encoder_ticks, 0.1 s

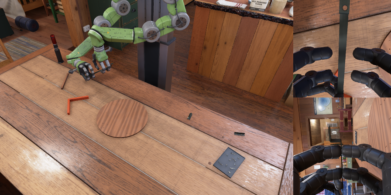R joints 29 -16 58 16 127 -127 102, 436 -120 932, 26 96 -1, -1 -1 -100, 0, tips 18 -6 129, 18 6 130, -18 6 130, -18 -7 130. L joints -48 -23 78 43 42 -121 -15, 350 -105 930, -1 -3 -100, 25 97 -3, 26, tips 18 21 131, 18 -21 131, -18 -21 131, -18 21 131. Torso joints 807. Base. Camera 1108 758 1710, -61 -42 -68, -56 83 0
2382,1868,2705,2227,3488,606,3211,0,18,-6,129,18,6,130,-18,6,130,-18,-7,130,1505,1790,2938,2537,2527,676,1877,26,18,21,131,18,-21,131,-18,-21,131,-18,21,131,807,0,0,2048

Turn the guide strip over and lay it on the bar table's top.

2383,1868,2705,2227,3488,606,3212,0,18,0,125,18,-6,122,-18,-6,122,-18,6,121,1505,1783,2961,2535,2540,654,1890,26,18,21,131,18,-21,130,-18,-21,131,-18,20,131,807,0,0,2048
